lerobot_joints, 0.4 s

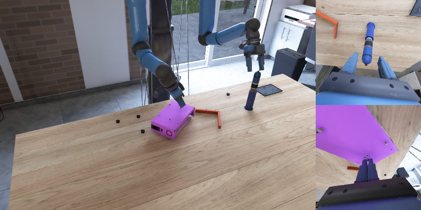R joints 0 3 95 28 -98 -87, 456 -113 859, 0 46 -89, -100 -2 0, 6. L joints 19 -3 126 14 -96 -23, 479 296 992, 50 -7 -87, 15 99 0, 58. Torso joints 745. Base. Camera 1356 -606 1547, -77 31 -56, 37 93 0
{"right_j1.pos": 0.0, "right_j2.pos": 3.3, "right_j3.pos": 94.7, "right_j4.pos": 27.6, "right_j5.pos": -97.6, "right_j6.pos": -87.2, "right_grip.pos": 7, "left_j1.pos": 18.8, "left_j2.pos": -2.9, "left_j3.pos": 125.6, "left_j4.pos": 13.7, "left_j5.pos": -95.5, "left_j6.pos": -22.9, "left_grip.pos": 62, "t1.pos": 745.1, "forward.pos": 0.0, "left.pos": 0.0, "turn_left.pos": 0.0}

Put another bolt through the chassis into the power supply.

{"right_j1.pos": -0.1, "right_j2.pos": 3.1, "right_j3.pos": 93.8, "right_j4.pos": 27.6, "right_j5.pos": -96.6, "right_j6.pos": -87.7, "right_grip.pos": 0, "left_j1.pos": 18.9, "left_j2.pos": -2.9, "left_j3.pos": 125.6, "left_j4.pos": 13.7, "left_j5.pos": -95.4, "left_j6.pos": -22.9, "left_grip.pos": 62, "t1.pos": 745.1, "forward.pos": 0.0, "left.pos": 0.0, "turn_left.pos": 0.0}
